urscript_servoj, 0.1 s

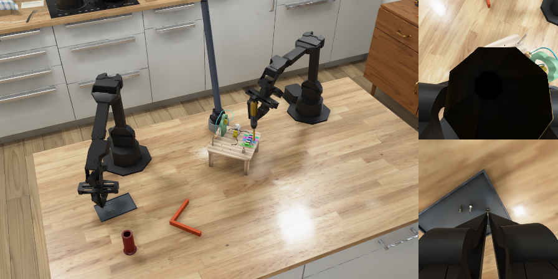R joints -31 3 127 0 51 169, 320 -629 30, -1 0 -100, -35 -94 0, 2. L joints 61 8 81 6 65 -11, 283 35 236, 13 -42 -90, -94 -34 2, 28. Camera 1589 -671 1310, -73 28 -63, 37 93 -1
servoj([-0.5462, 0.0498, 2.2114, -0.0044, 0.8856, 2.9552]) # right
rq_move(248) # right
servoj([1.0585, 0.1418, 1.4207, 0.0996, 1.1384, -0.1847]) # left
rq_move(147) # left

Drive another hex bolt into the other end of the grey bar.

servoj([-0.5292, 0.0192, 2.2181, 0.0195, 0.9157, 2.9026]) # right
rq_move(255) # right
servoj([1.0585, 0.1418, 1.4300, 0.0996, 1.1297, -0.1847]) # left
rq_move(168) # left
